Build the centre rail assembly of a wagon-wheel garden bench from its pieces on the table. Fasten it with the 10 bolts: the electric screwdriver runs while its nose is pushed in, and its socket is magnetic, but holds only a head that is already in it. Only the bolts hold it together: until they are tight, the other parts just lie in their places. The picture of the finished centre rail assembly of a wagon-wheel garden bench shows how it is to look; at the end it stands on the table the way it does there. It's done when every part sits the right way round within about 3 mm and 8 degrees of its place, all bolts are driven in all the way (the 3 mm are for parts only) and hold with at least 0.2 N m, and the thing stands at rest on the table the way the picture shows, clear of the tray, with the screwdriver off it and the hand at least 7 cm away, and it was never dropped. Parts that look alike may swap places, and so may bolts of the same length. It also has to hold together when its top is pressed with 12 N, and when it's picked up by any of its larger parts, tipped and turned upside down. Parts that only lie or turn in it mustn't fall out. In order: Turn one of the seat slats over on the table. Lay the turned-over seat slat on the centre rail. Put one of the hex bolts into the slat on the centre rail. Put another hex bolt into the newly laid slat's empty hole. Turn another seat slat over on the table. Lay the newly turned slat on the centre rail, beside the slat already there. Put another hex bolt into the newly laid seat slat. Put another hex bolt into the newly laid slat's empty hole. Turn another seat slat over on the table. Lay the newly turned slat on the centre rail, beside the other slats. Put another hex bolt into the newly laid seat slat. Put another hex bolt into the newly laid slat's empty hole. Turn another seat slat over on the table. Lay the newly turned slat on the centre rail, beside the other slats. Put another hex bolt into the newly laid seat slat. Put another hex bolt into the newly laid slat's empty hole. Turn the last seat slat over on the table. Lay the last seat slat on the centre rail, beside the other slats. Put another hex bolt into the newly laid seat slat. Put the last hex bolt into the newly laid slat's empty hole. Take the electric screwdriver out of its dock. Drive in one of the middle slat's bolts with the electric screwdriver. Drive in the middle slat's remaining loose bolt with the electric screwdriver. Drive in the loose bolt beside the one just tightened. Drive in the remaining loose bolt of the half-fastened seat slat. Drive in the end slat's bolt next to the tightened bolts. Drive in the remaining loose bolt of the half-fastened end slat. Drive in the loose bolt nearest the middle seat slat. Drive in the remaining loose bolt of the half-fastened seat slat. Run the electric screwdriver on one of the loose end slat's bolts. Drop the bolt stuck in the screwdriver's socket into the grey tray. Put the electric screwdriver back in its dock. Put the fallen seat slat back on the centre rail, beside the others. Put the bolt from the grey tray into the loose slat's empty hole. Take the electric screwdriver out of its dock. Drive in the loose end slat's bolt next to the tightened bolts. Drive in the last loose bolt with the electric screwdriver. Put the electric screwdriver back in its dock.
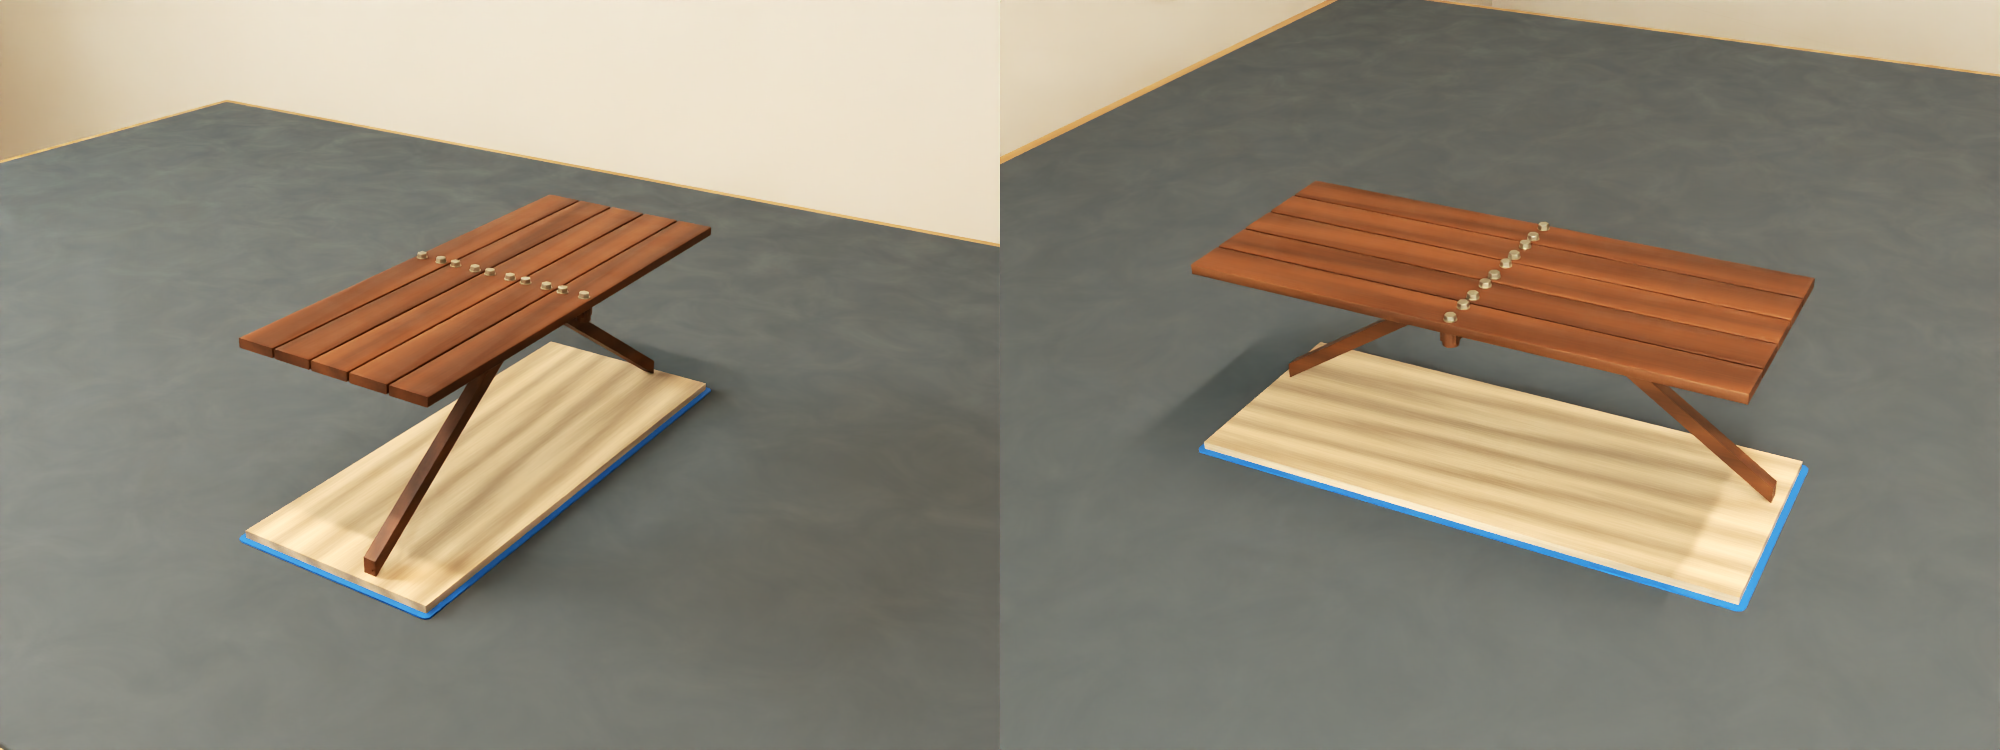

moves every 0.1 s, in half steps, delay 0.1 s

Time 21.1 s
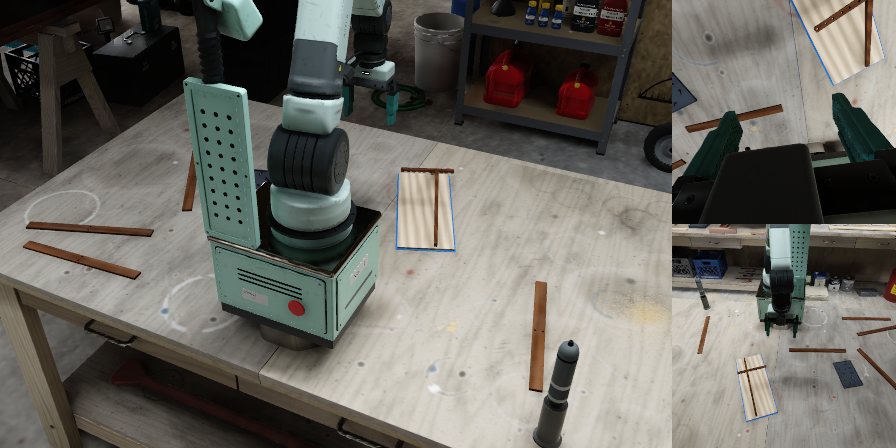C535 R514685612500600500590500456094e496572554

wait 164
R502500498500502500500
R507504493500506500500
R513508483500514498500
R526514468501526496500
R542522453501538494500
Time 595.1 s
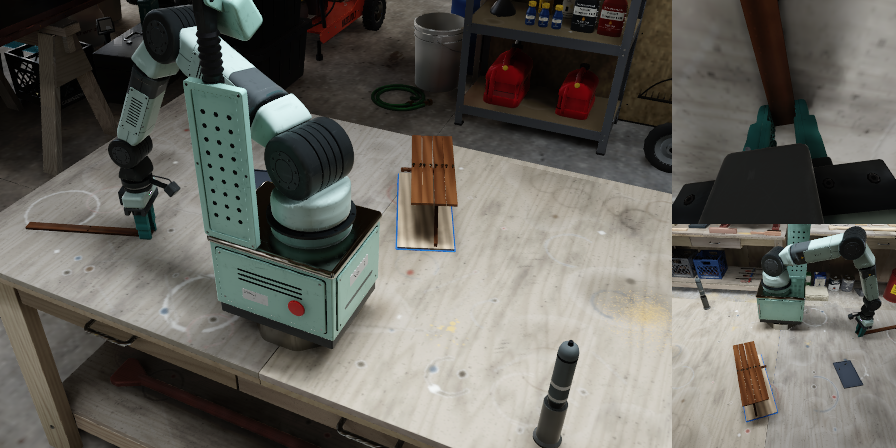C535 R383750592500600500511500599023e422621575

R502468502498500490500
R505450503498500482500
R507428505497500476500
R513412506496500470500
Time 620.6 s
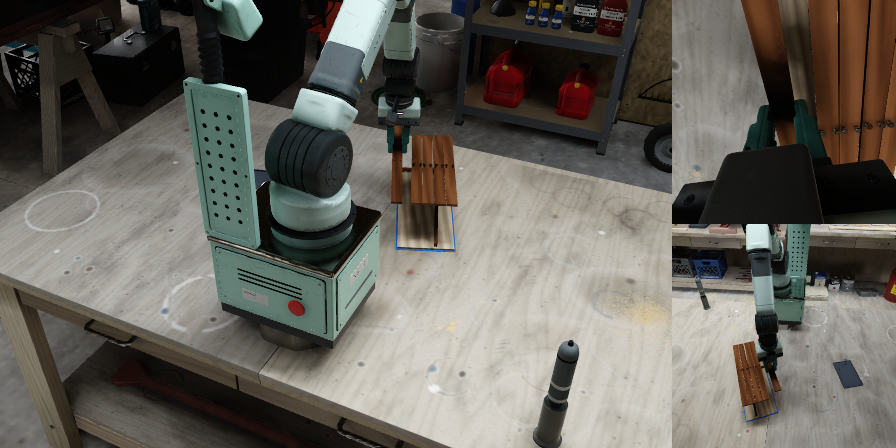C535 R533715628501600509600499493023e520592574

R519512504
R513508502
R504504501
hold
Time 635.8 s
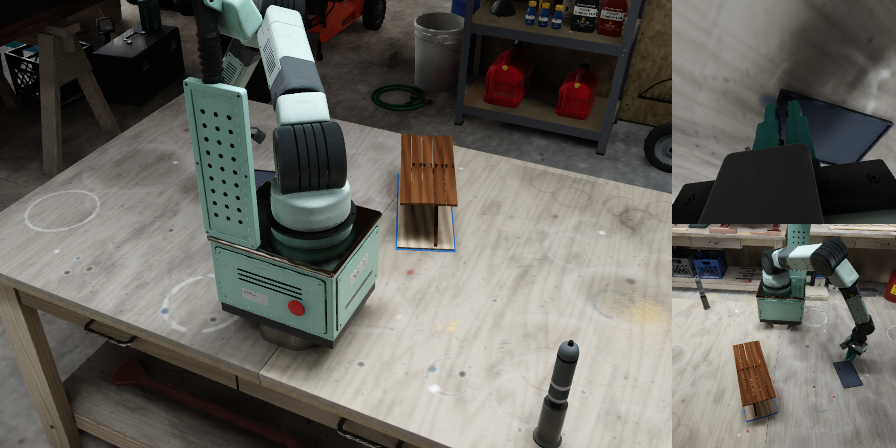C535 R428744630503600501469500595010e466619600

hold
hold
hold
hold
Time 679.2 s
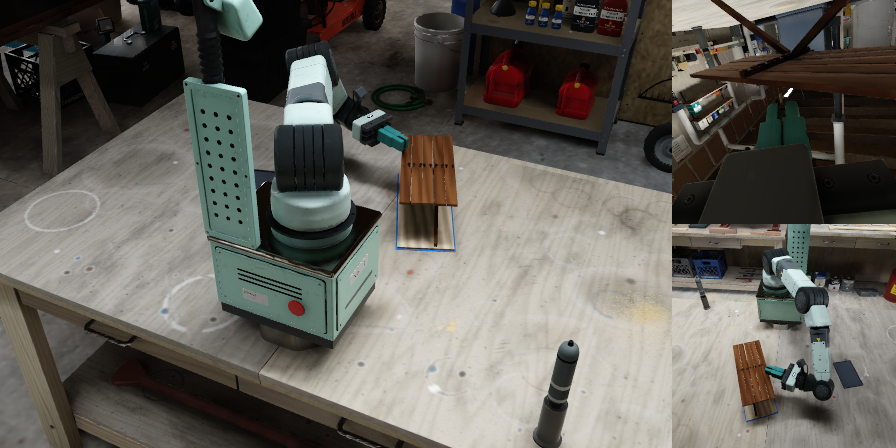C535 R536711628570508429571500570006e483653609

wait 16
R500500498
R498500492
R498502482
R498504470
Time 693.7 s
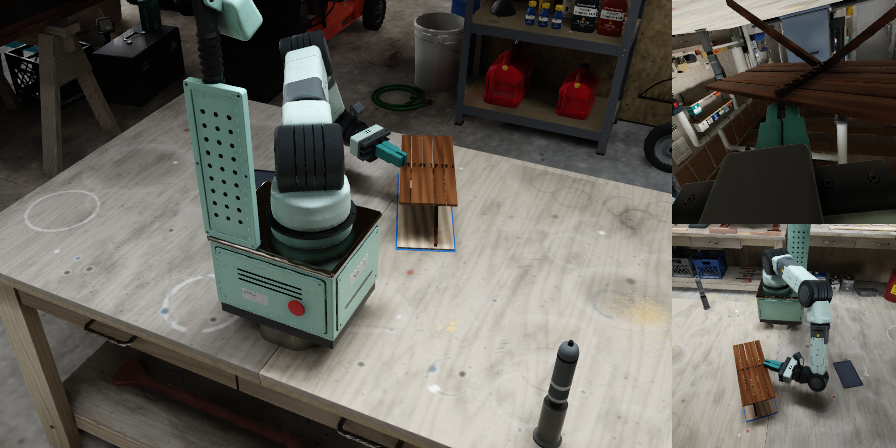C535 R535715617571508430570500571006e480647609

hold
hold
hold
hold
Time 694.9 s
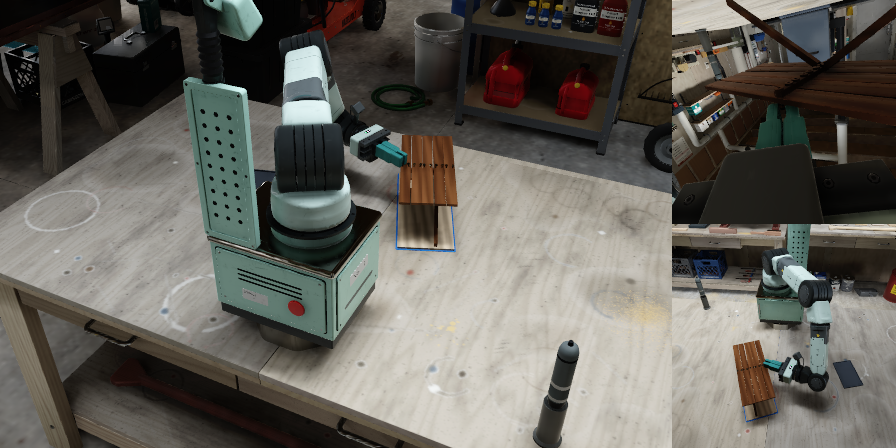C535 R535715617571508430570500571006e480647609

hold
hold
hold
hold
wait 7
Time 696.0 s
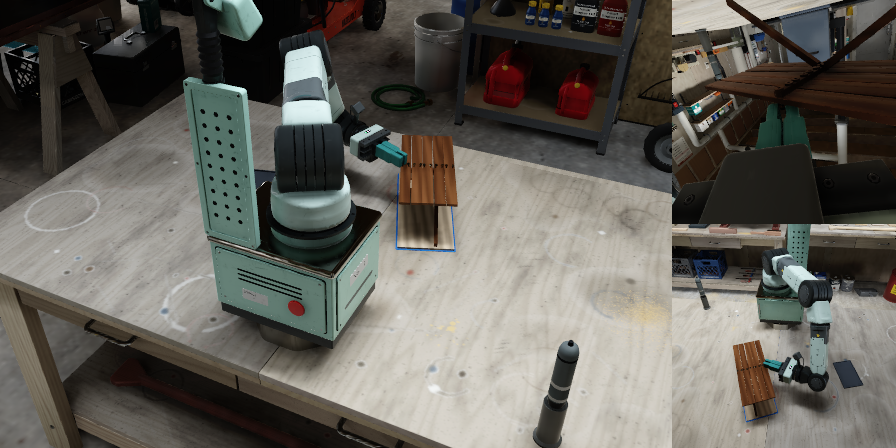C535 R535715617571508430570500571006e480647609

hold
hold
hold
hold
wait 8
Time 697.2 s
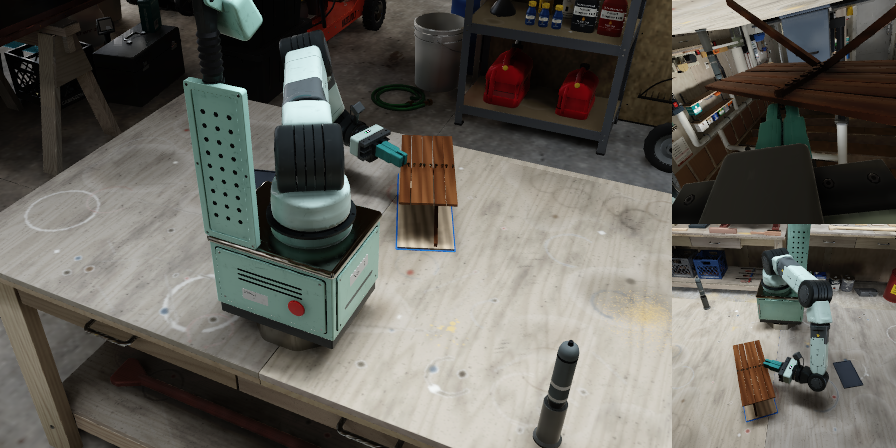C535 R535715617571508430570500571006e480647609

hold
hold
hold
hold
hold
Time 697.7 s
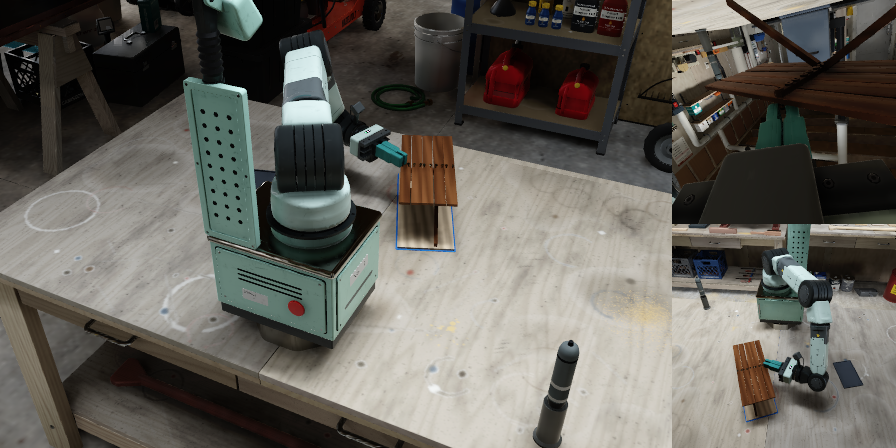C535 R535715617571508430570500571006e480647609

hold
hold
hold
hold
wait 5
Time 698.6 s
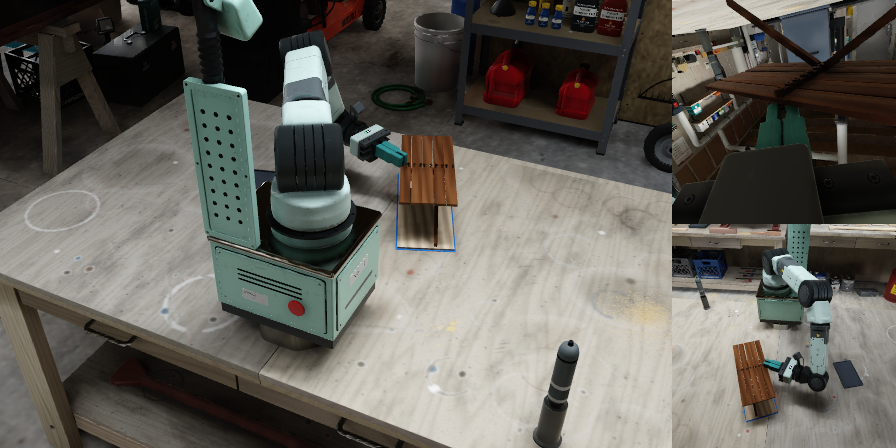C535 R535715617571508430570500571006e480647609

hold
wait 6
R500500500500500500514
R500500500500500500504
R500498500
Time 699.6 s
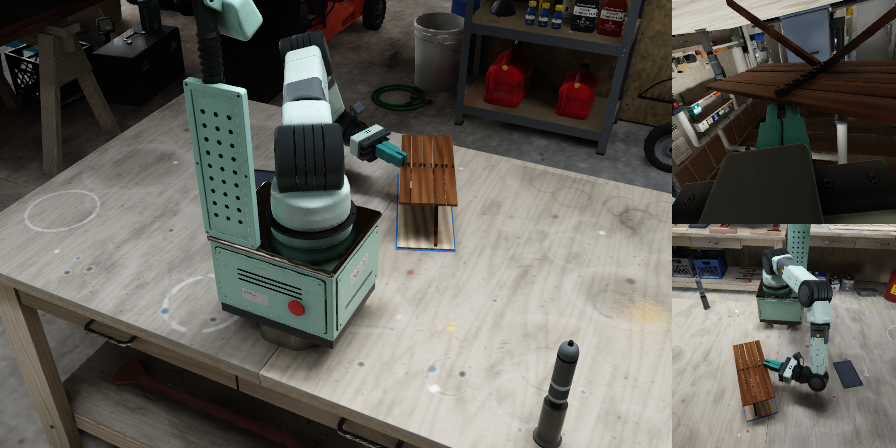C535 R535715617571508430570500571017e480647609

R500490500
R501478496
R504462487501502506500
R509454474504504511500
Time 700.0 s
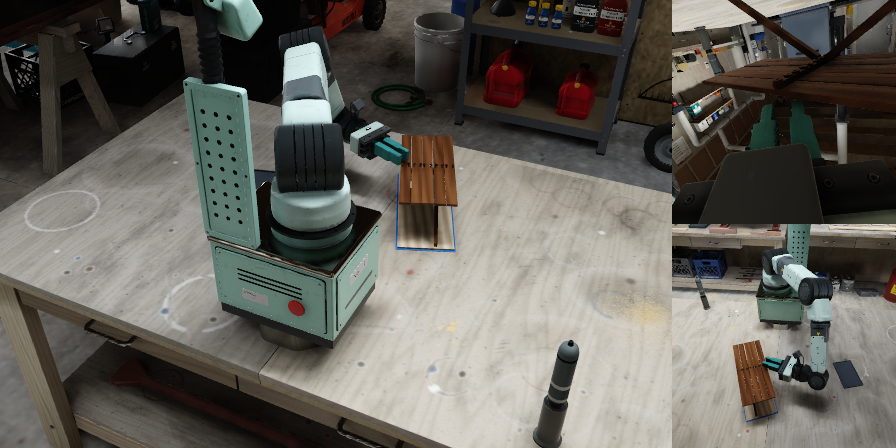C535 R535712616571508430570500571010e480645608

R520454447511510522500
R529464421517516533500
R532472402520520539500
R528478397522522540500
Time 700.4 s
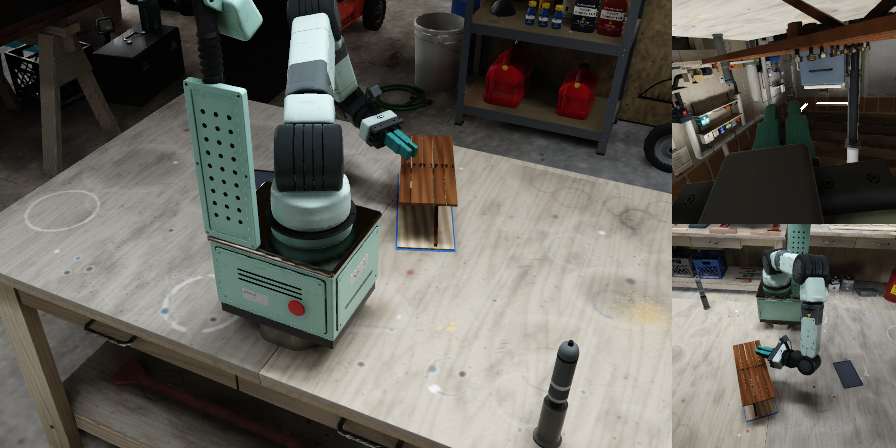C535 R541703601560530425576509564010e489619602

R532482396525524542500
R536486395526526540500
R534490393525528536500
R528490395527530533500
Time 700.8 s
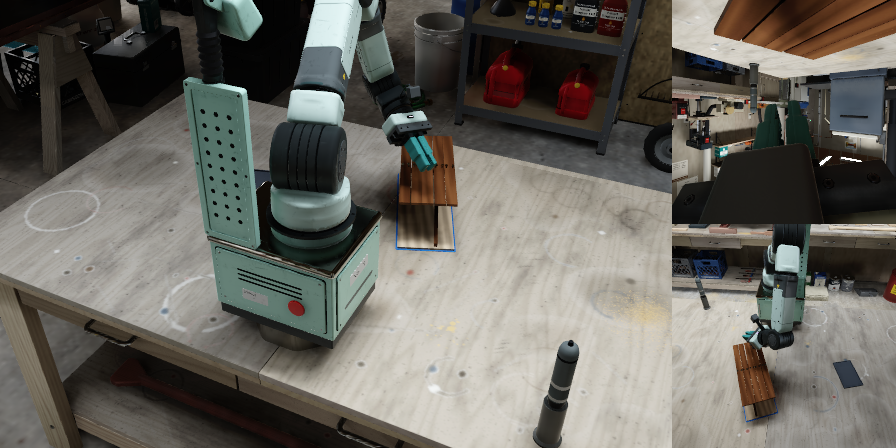C535 R547701582538554425581520555010e501602591

R525490397526534529500
R523490400527536525500
R524492395529538521500
R522492394528538517540
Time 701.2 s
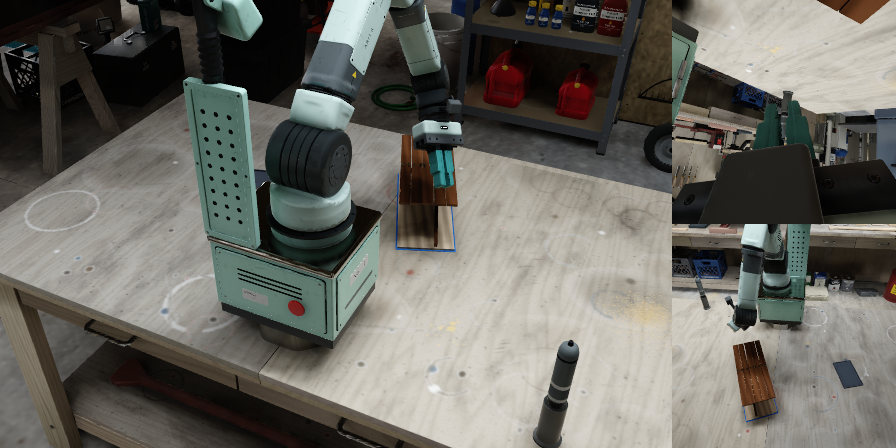C535 R552699560507573432588528539010e515588573

R523490391527540513540
R526490393529540511540
R523490398528540509540
R518488396529542504529
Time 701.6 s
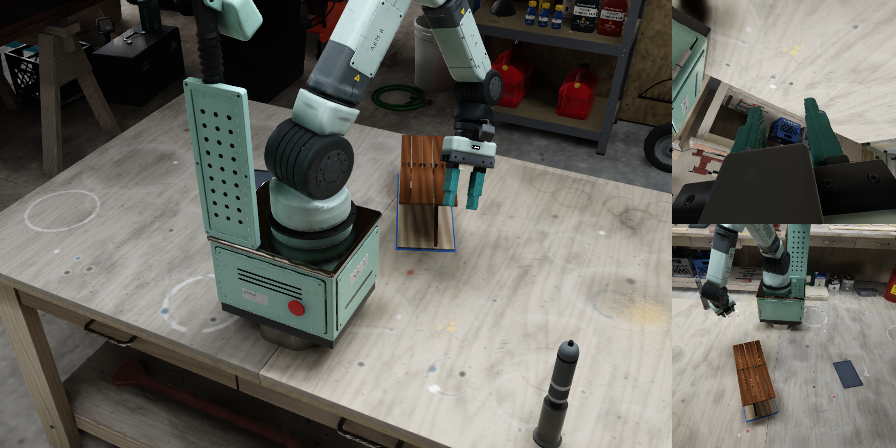C535 R557697538483585450593530519048e525580553

R518486396527542501500
R522484394524542499500
R527484399524538497500
R531484400521536494500
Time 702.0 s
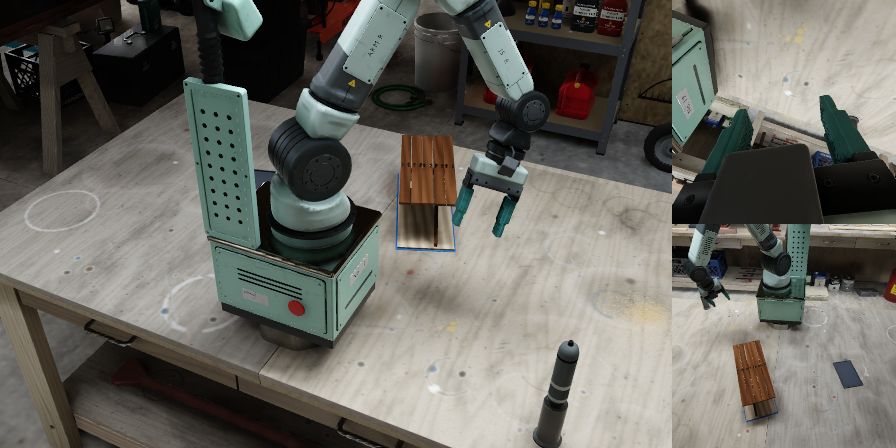C535 R562694514469592477595530493070e529576530

R533484400518534490500
R535484397516534489500
R533482400514530487500
R534482395509528486500
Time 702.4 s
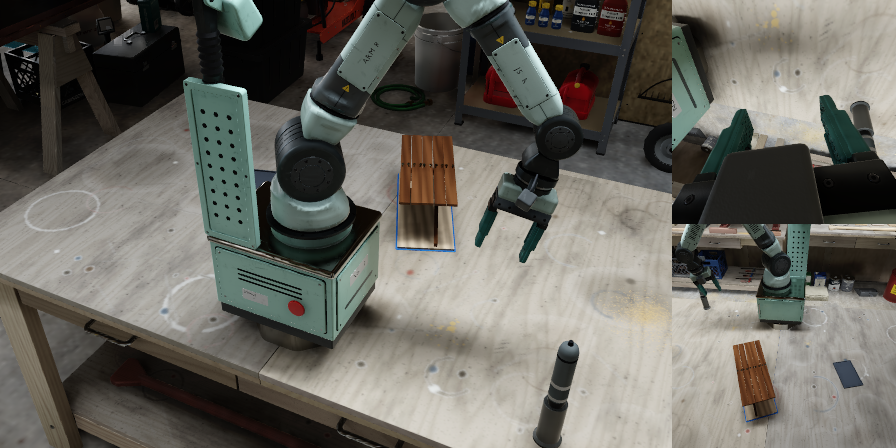C535 R568691496472596494594526476070e531576520

R538482393505528485500
R540482392503526483500
R540482392500522482500
R536482395496520480500
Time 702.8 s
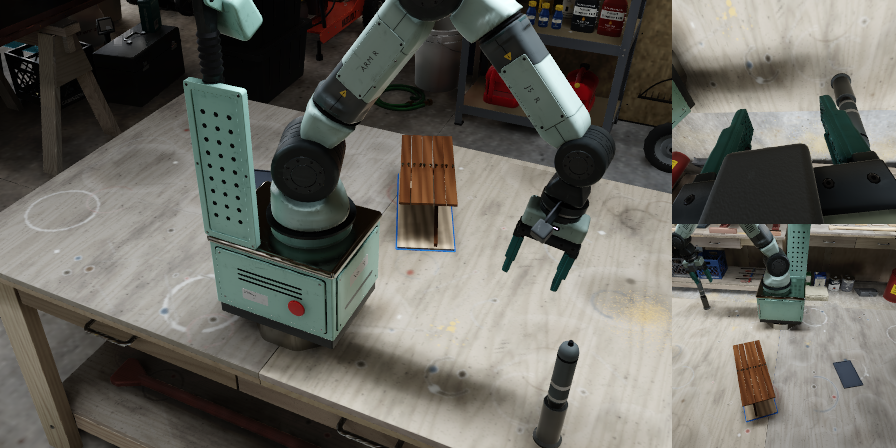C535 R576687474483599503590517459070e533577508

R534486395494520481500
R534490404495520483500
R529498419495516487500
R522506437496512489500
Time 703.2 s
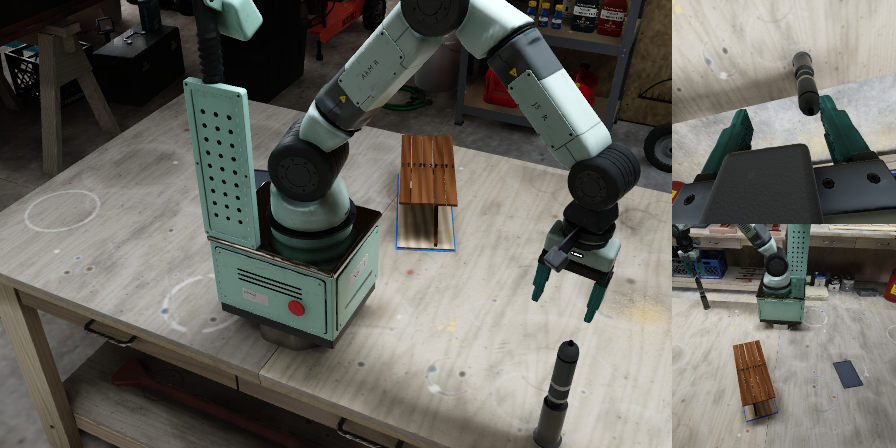C535 R584684453496600501584504446070e535580499

R511514465
R503518485
R502514498
hold
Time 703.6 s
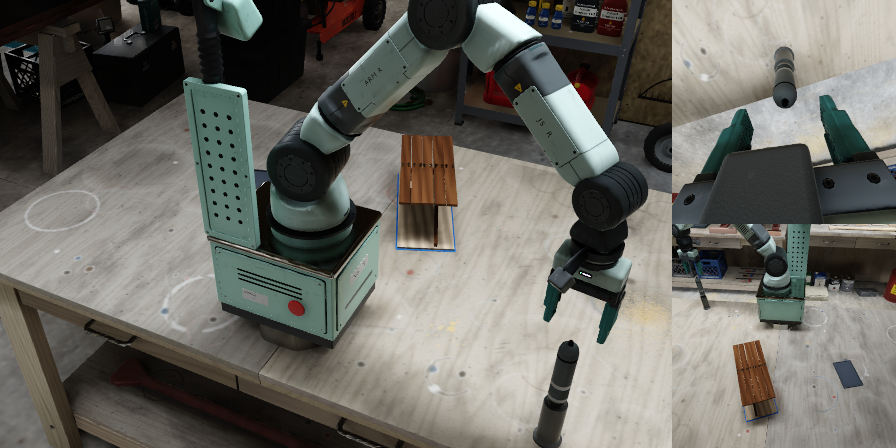C535 R586687446500600500582500443070e538583494

hold
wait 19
R500502500
R500508500
R498520500
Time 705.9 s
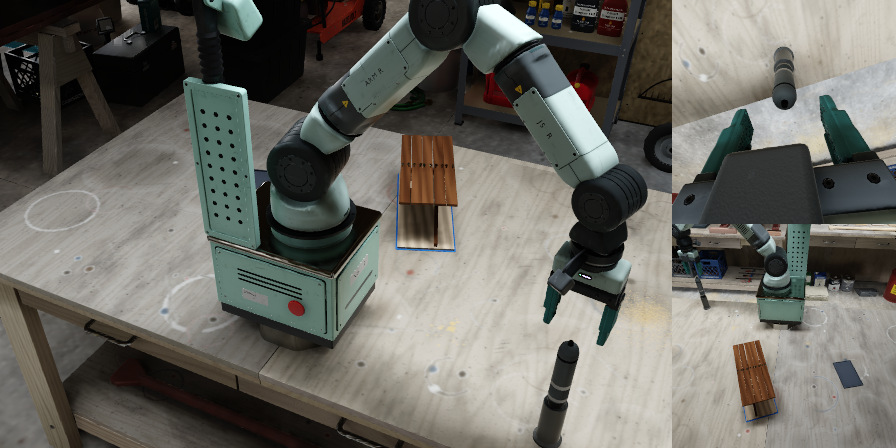C535 R586688446500600500582500443070e538584494

R498530498
R495542495
R495556495
R497562496
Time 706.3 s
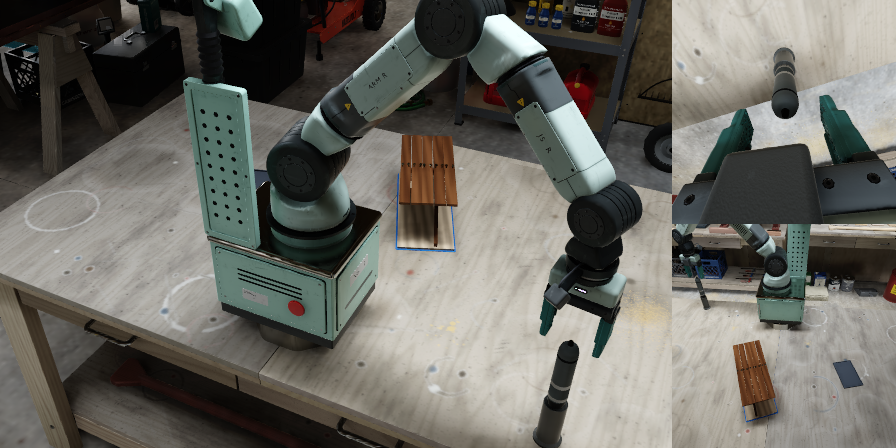C535 R585695445500600500582500443070e540586493

R499562496
R499560496
R498550498
R498540502
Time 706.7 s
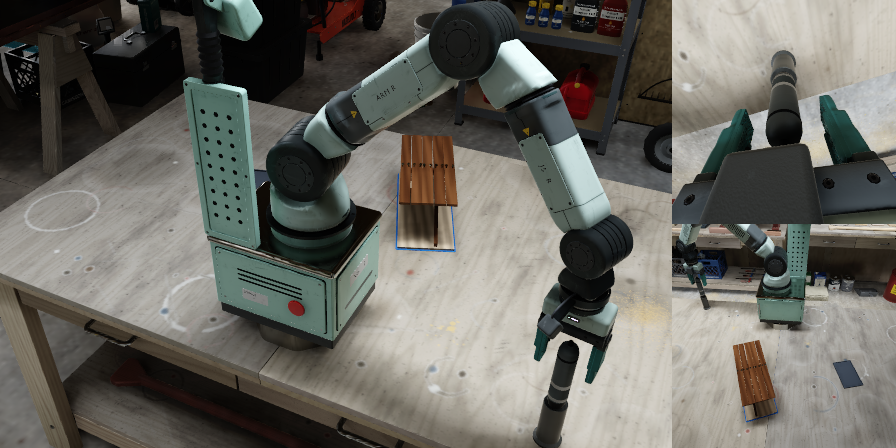C535 R585707445500600500582500443070e545592488

R500526502
R500516500
hold
hold
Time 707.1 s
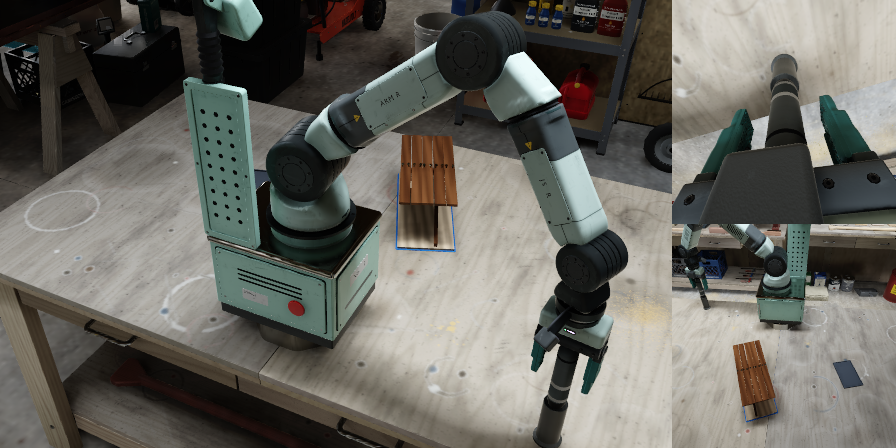C535 R585713445500600500582500443070e547595487

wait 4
R500502500
R502506500
R502506500
R502504500
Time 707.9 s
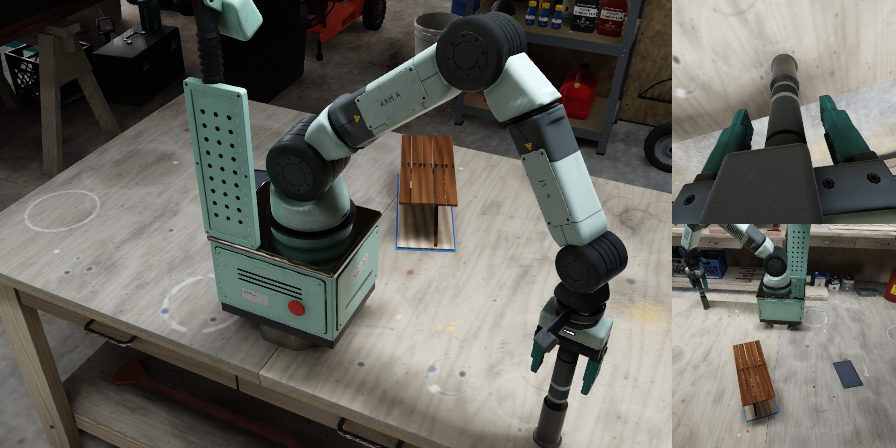C535 R585713445500600500582500443070e547595486

R500506500
R500508502
R498506502
R500506500
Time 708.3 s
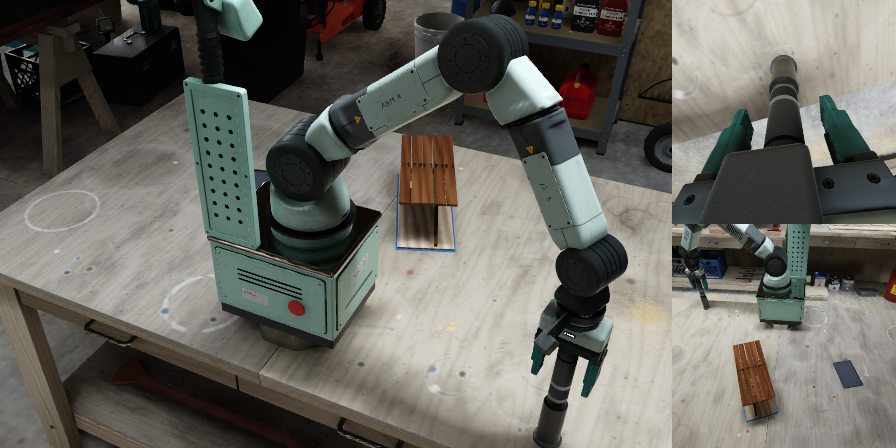C535 R585714445500600500582500443070e548596486

R500500500
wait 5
R500500500500500500460
R500500500500500500460
R500500500500500500460
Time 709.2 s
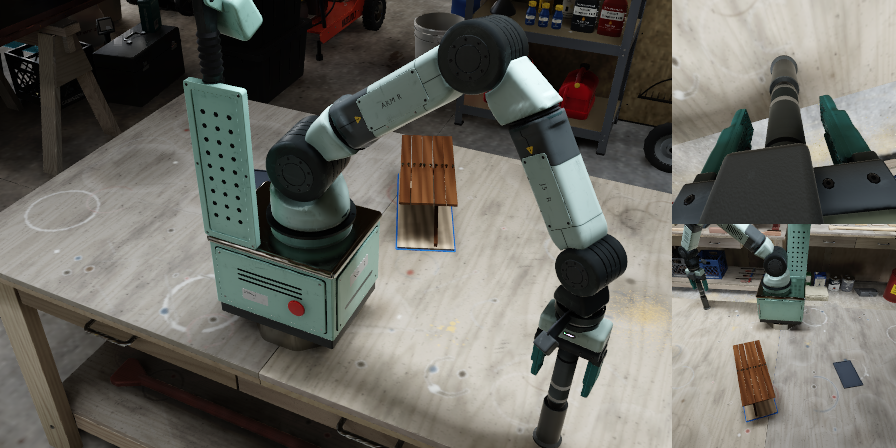C535 R585714445500600500582500443070e548596486

R500500500500500500460
R500500500500500500460
R500500500500500500468
hold
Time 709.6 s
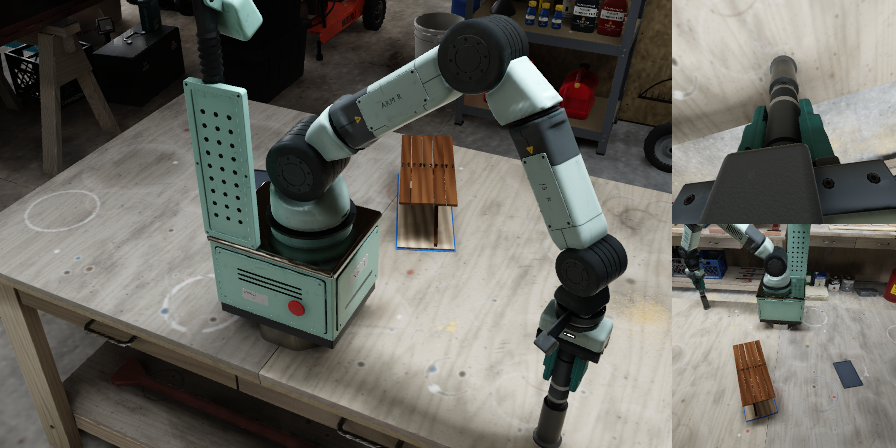C535 R585714445500600500582500443031e548596486

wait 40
R498496500
R498486500
R498468502
R500448502
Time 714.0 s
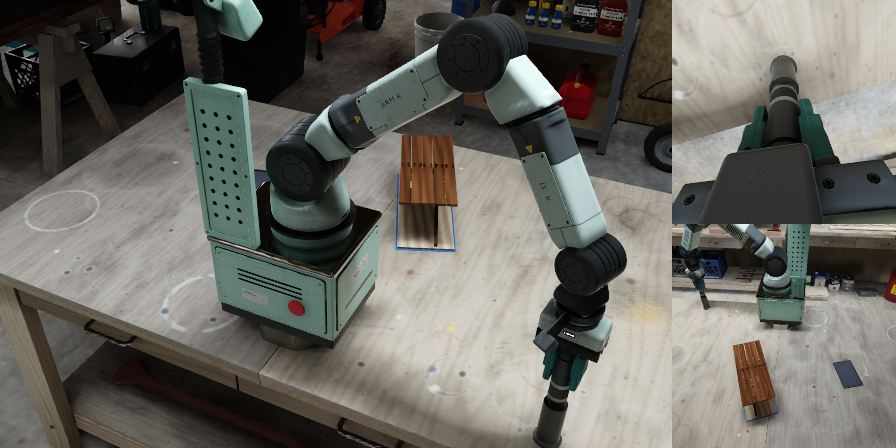C535 R585713445500600500582500443031e547595486

R502422502
R504404501
R504396501
R502394500
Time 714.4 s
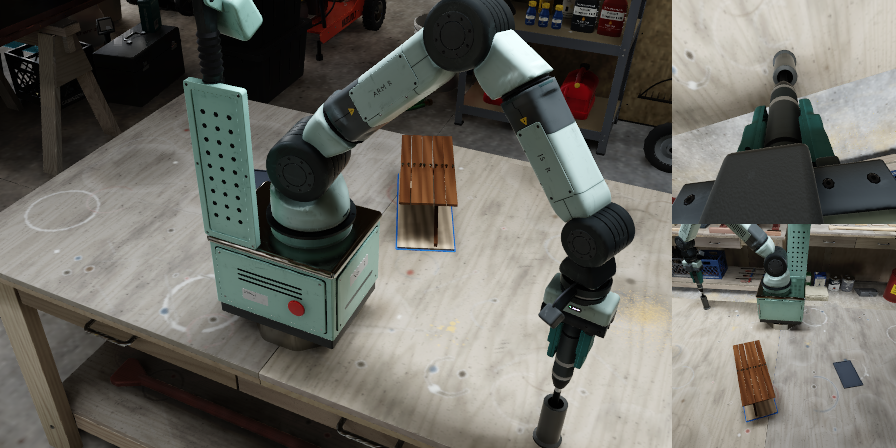C535 R585699446500600500582500443031e542588491

R496408519
R490432553500496500500
R483456581500494500500
R481468598500492502500
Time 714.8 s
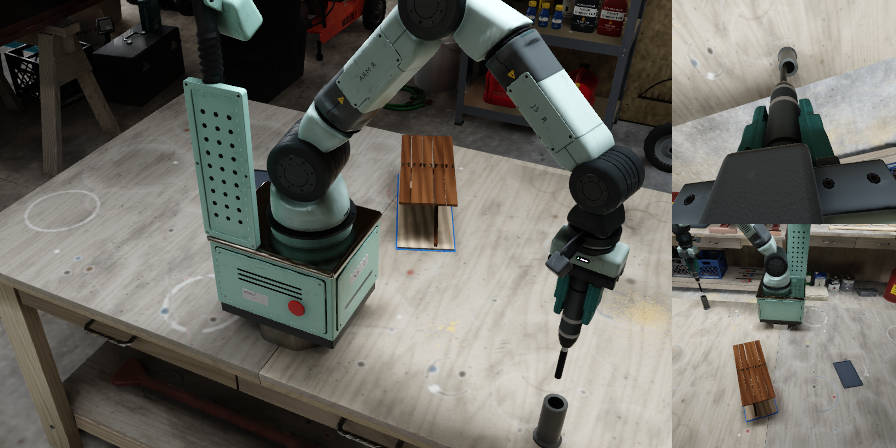C535 R584681450500600500583500444031e533579497

R478478606500492502500
R481488608500492502500
R481494608500492502500
R479494610500490502500
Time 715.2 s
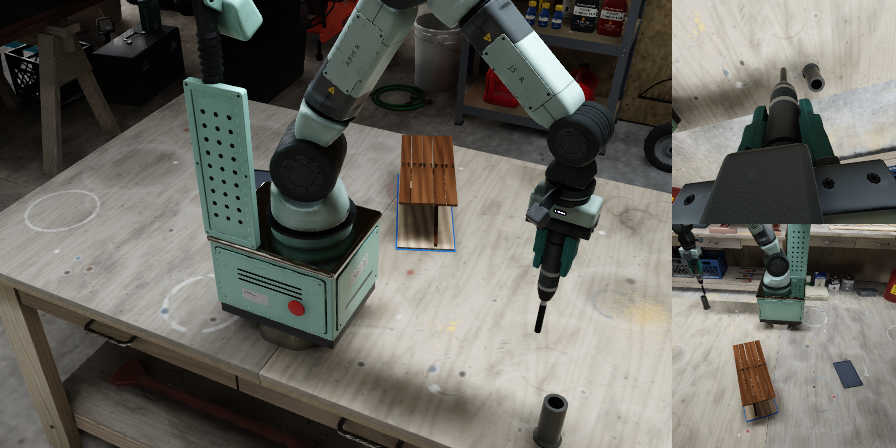C535 R580676471499600499586500449031e523572508

R479494608502490500500
R478498606502490500500
R476500607500492502500
R474498607500492502500
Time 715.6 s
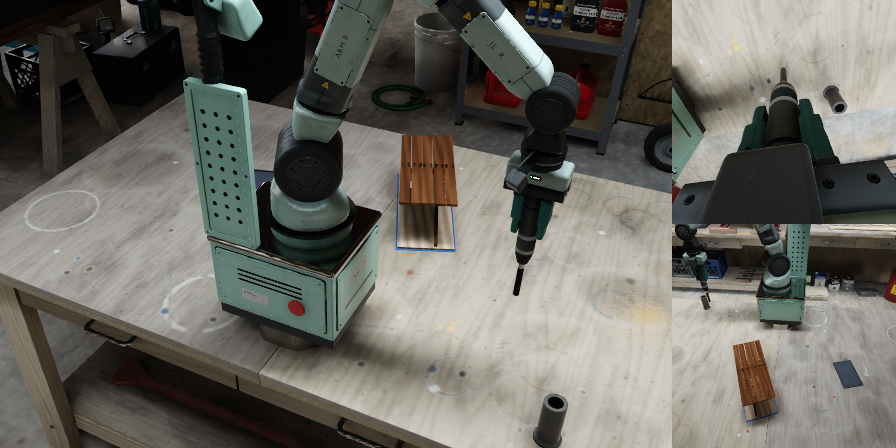C535 R575676497499600500590501455031e512567516

R475496609500490502500
R477496609502490500500
R479496612502490500500
R481494620502490500500
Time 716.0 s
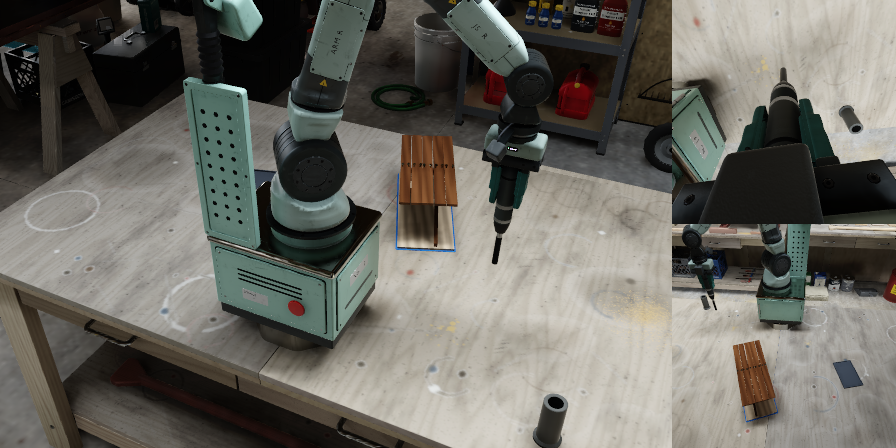C535 R570675516498600499592501461031e508566520

R483494618500490500500
R477496613500490500500
R476496615502490500500
R479494612502490500500
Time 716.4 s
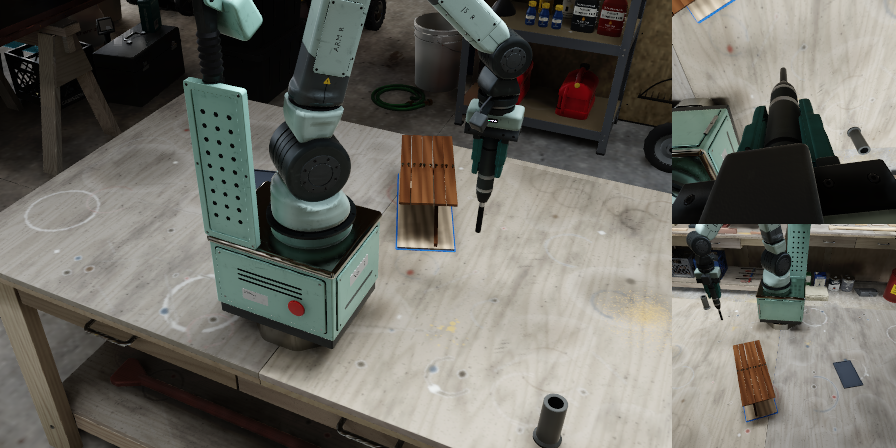C535 R565675543499600499595501468031e505566525

R483492607500490500500
R481494610500490500500
R479494612502490500500
R482492614502490500500
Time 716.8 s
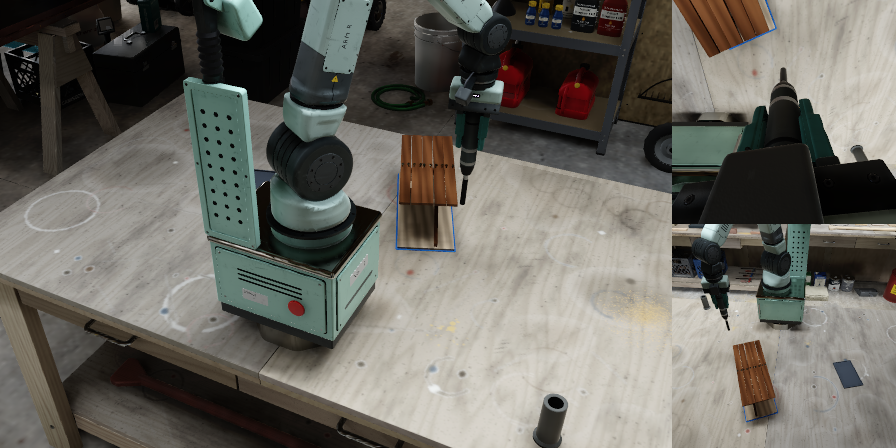C535 R561674564499600499597501474031e506566530

R481492612502490500500
R479496612500488500500
R477500613500488500500
R479502610502488500500
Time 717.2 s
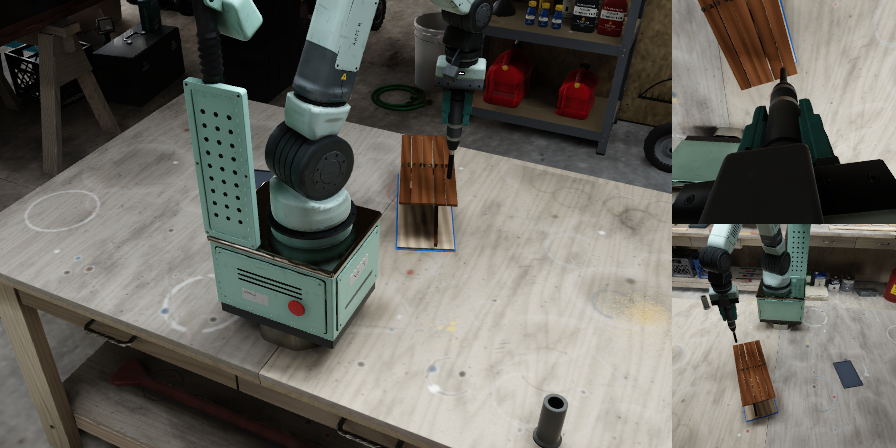C535 R557673587499600499598501482031e509569539

R479502608502490498500
R478502604502490498500
R479510592502490500500
R483522571500494500500
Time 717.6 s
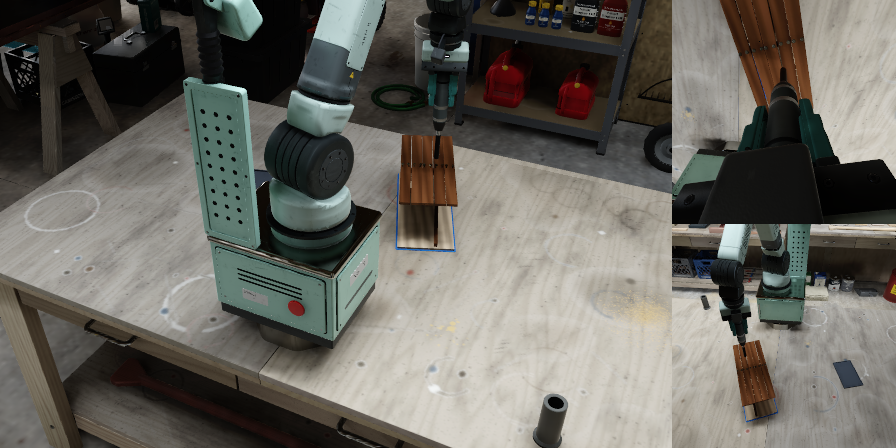C535 R552674609500600499599500490031e513574551

R490526541500496500500
R495522517
R502514502
R502506498
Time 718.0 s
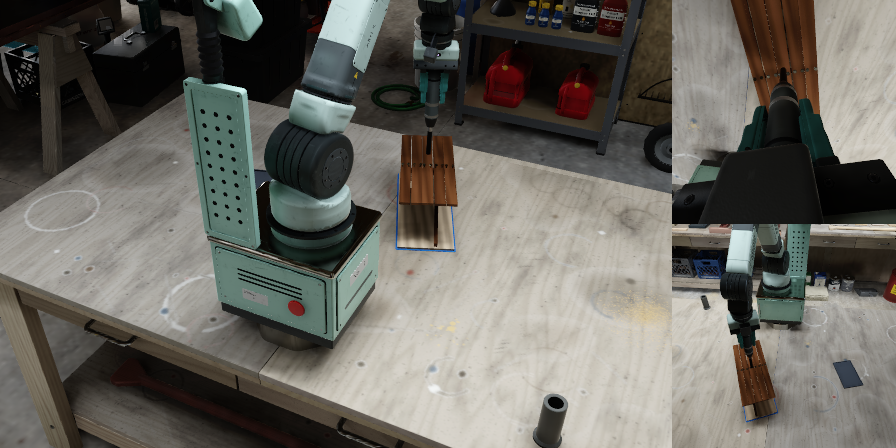C535 R550679620500600500600500493031e516579558

hold
hold
hold
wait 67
R499500496
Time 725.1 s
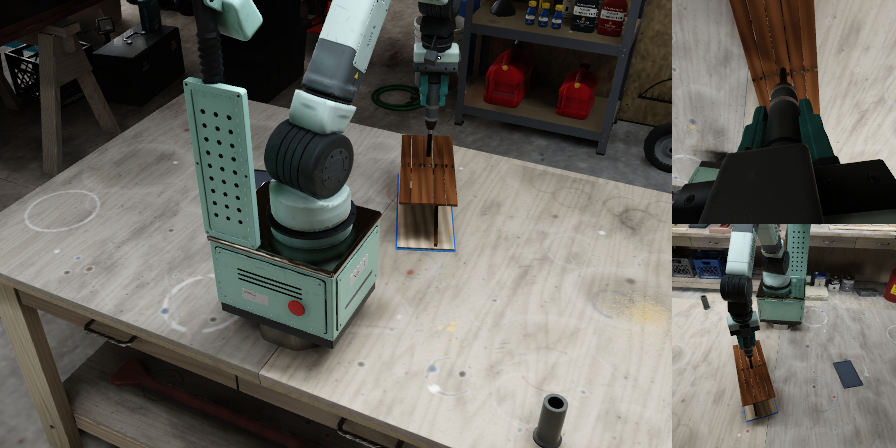C535 R550679619500600500600500493031e516579558

R498504488
R496508480
R495508476
R496508478500502500500
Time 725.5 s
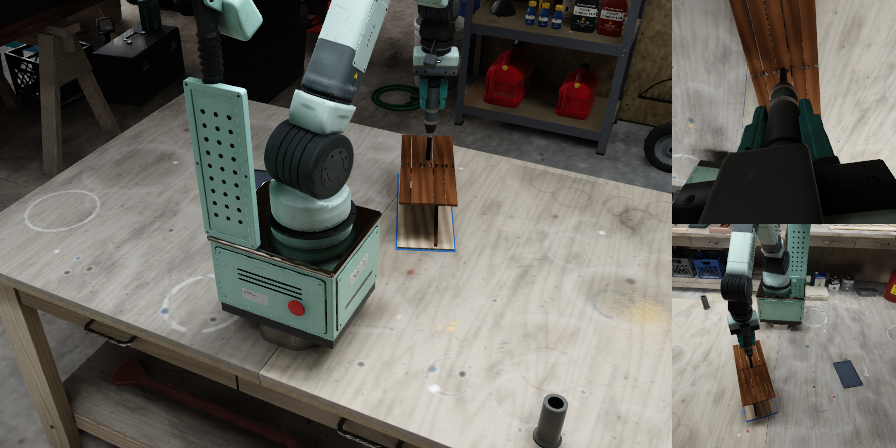C535 R549681616500600500600500493031e515578557

R497504484
R498502492
hold
hold
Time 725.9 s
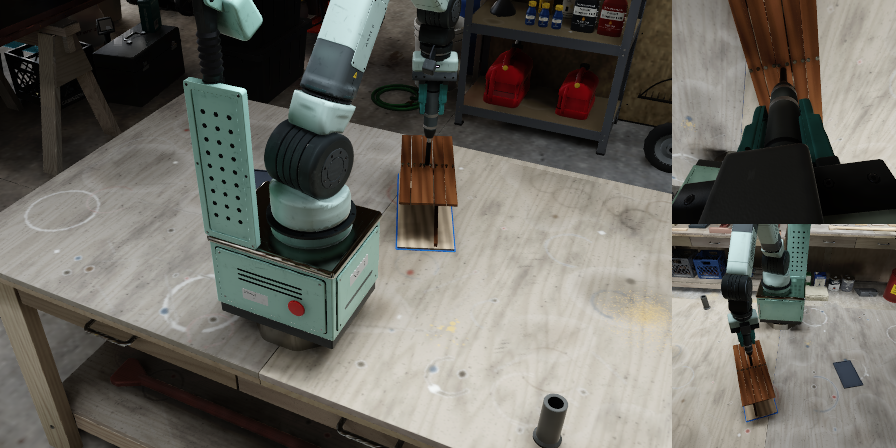C535 R549682614500600500600500493031e515577556

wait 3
R498500500
R498504500
R500506500
R502506500
hold
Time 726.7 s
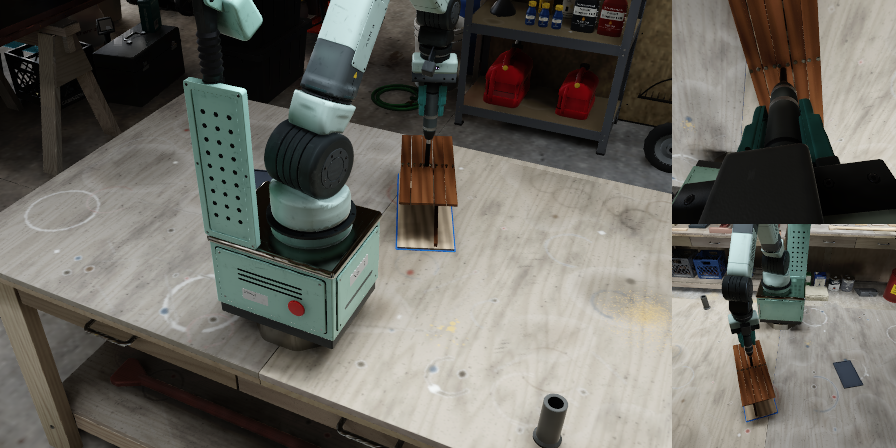C535 R549683614500600500600500493031e515577556

R500502500
R500500502
R503500504
hold
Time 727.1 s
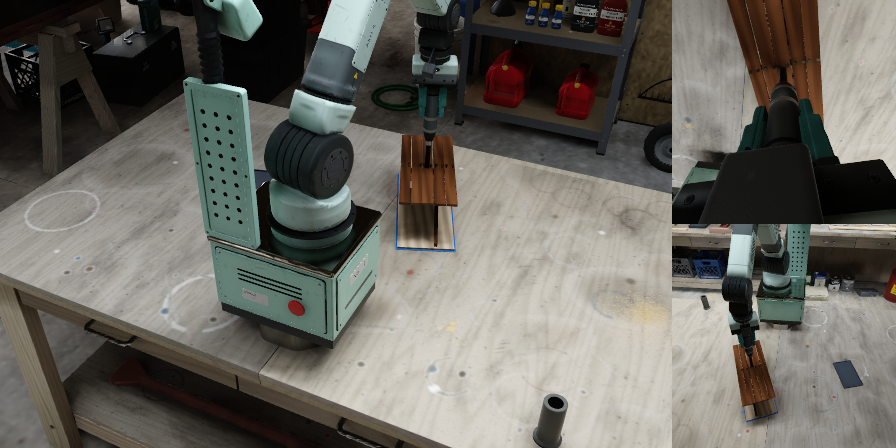C535 R549684614500600500600500493031e515578556

R502498502
R502498502
R502498502
R502498502
